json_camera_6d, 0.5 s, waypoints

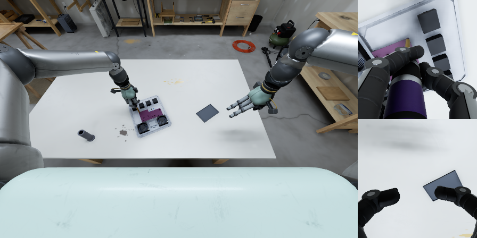R 341 -42 584, 0 50 86, -99 14 -9, 40, tips 0 -30 129, 23 103 129, 0 28 131, -23 96 135. L -289 -114 785, 2 44 90, 1 -90 44, 24, tips 0 8 144, 23 -1 147, 0 -33 146, -23 10 141. Base. Head 0 60. Camera 754, 0 -50 -87
{"right": {"position": [0.341, -0.042, 0.584], "rotation": [0.168, 0.852, -0.495, -0.986, 0.144, -0.087], "gripper": 0.040, "thumb": [0.000, -0.030, 0.129], "index": [0.023, 0.103, 0.129], "middle": [0.000, 0.028, 0.131], "ring": [-0.023, 0.096, 0.135]}, "left": {"position": [-0.289, -0.114, 0.785], "rotation": [-1.000, 0.003, 0.019, 0.006, -0.899, 0.438], "gripper": 0.024, "thumb": [0.000, 0.008, 0.144], "index": [0.023, -0.001, 0.147], "middle": [0.000, -0.033, 0.146], "ring": [-0.023, 0.010, 0.141]}, "base": [0.000, 0.000, 0.000], "head": [-0.002, 1.049]}

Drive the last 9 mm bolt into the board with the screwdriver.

{"right": {"position": [0.341, -0.043, 0.584], "rotation": [0.168, 0.852, -0.496, -0.986, 0.144, -0.086], "gripper": 0.040, "thumb": [0.000, -0.029, 0.130], "index": [0.023, 0.103, 0.129], "middle": [0.000, 0.028, 0.131], "ring": [-0.023, 0.100, 0.131]}, "left": {"position": [-0.289, -0.111, 0.789], "rotation": [-1.000, 0.003, 0.018, 0.006, -0.901, 0.435], "gripper": 0.009, "thumb": [0.000, -0.009, 0.135], "index": [0.023, -0.001, 0.147], "middle": [0.000, -0.006, 0.138], "ring": [-0.023, 0.011, 0.140]}, "base": [0.000, 0.000, 0.000], "head": [-0.002, 1.049]}
